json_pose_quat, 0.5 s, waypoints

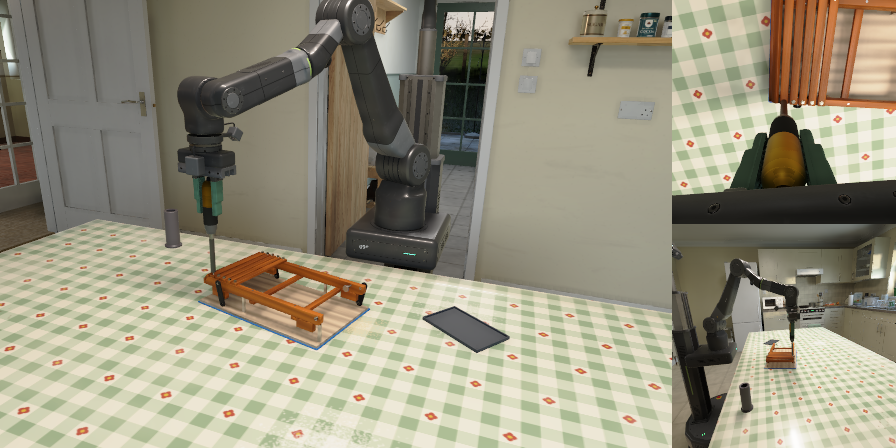R 572 -293 219, -1 0 -100, 9 100 0, 29. Base. Camera 1383 274 504, -90 -32 -31, -34 94 3
{"arm": {"position": [0.572, -0.293, 0.219], "rotation": [0.004, -0.048, -0.999, 0.002], "gripper": 0.029}, "base": [0.000, 0.000, 0.000]}

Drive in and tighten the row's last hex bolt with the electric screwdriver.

{"arm": {"position": [0.572, -0.293, 0.215], "rotation": [0.003, -0.048, -0.999, 0.000], "gripper": 0.020}}
